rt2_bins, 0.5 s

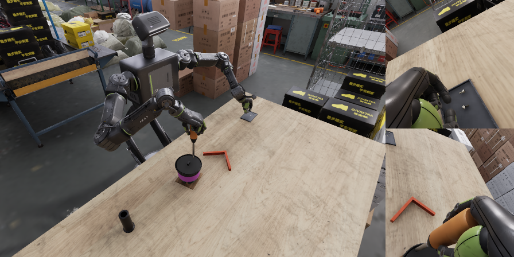R 474 -148 277, -3 3 -100, 64 77 1, 27, tips 15 27 124, 24 71 125, 6 67 125, -10 43 56, -22 42 51. L 420 483 22, 21 1 -98, 7 -100 1, 2, tips 17 -34 106, 18 -59 108, 6 -43 74, -10 -40 66, -21 -39 59. Base. Camera 950 -672 884, -52 57 -64, 74 67 -1

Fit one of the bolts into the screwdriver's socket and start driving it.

0 129 129 125 128 128 128 222 127 127 129 128 128 128 128 128 128 128 128 128 128 128 128 128 128 128 128 128 128 250 128 128 128 128 128 128 128 128 128 128 128 128 128 128 128 128 128 128
